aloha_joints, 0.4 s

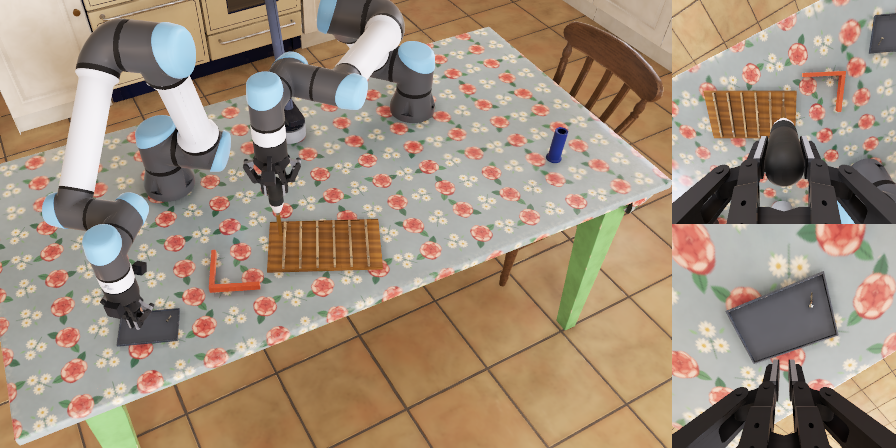R joints -36 18 110 127 90 3, 573 -632 847, 1 0 -100, 64 77 1, 10. L joints 46 42 40 83 90 22, 502 -228 1055, 1 -1 -100, -40 -92 0, 36. Camera 1603 -565 2151, -62 28 -73, 42 91 -1
[0.802, 0.728, 0.705, 1.442, 1.576, 0.391, 0.42, -0.636, 0.308, 1.922, 2.225, 1.565, 0.061, 0.12]

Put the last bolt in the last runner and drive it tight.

[0.802, 0.728, 0.702, 1.440, 1.576, 0.391, 0.32, -0.622, 0.292, 1.957, 2.241, 1.566, -0.366, 0.12]
